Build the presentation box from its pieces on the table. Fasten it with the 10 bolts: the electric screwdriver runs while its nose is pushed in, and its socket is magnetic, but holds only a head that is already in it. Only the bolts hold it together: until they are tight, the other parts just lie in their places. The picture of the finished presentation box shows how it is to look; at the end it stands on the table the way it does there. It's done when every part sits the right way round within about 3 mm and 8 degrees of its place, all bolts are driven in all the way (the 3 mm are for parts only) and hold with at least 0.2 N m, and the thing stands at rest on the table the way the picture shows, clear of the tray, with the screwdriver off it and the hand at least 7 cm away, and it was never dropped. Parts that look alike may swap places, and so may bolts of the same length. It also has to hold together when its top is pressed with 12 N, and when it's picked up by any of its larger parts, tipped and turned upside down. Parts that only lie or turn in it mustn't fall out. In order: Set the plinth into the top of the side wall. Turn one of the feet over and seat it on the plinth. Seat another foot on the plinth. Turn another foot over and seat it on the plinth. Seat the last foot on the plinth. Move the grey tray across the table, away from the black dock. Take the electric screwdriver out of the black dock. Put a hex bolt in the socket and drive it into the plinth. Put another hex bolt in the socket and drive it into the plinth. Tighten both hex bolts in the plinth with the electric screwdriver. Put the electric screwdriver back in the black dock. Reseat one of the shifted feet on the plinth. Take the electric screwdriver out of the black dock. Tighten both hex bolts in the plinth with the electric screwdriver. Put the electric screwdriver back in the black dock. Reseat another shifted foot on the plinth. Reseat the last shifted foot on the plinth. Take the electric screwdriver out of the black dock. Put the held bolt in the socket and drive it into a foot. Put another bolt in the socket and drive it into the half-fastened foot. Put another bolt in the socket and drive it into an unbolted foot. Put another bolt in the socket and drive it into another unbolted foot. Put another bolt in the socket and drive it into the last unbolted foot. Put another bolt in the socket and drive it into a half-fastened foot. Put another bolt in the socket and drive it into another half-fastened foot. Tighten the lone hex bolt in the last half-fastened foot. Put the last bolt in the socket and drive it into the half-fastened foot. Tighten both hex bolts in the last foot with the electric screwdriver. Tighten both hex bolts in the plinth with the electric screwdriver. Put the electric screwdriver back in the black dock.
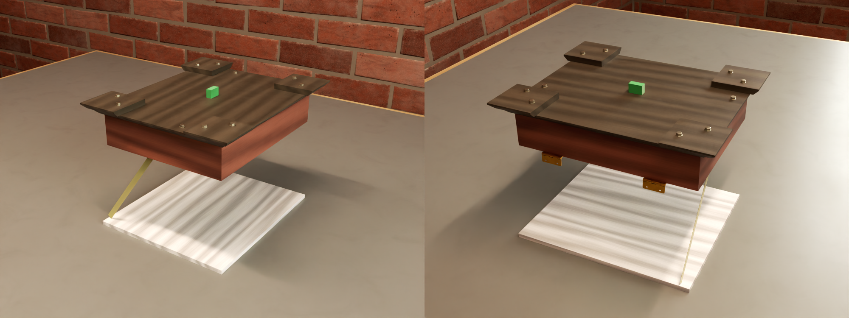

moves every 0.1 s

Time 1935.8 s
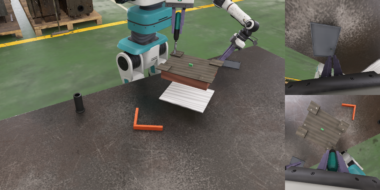C537 R542625546499600497401500514027e478545512 L624694601450586505489499401008e625618663

R500501500500507500500
R500499500500503500500
R500499500
hold
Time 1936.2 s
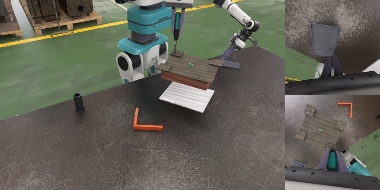C537 R542625546499600497402500521027e478545512 L624694601450586505489499401008e625618663

R500499500
hold
hold
R501500500
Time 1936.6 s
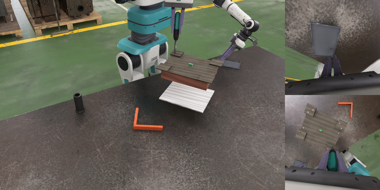C537 R542625546500600497402501521027e477545512 L624694601450586505489499401008e625618663

R501501500
hold
R500501499500506500500
R500501499500519500500
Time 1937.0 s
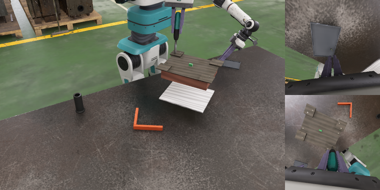C537 R542625546499600497403500524027e478545513 L624694601450586505489499401008e625618663

R499502500500527500500
R499501500500524500500
R500501500500515501500
R501501500499507501500
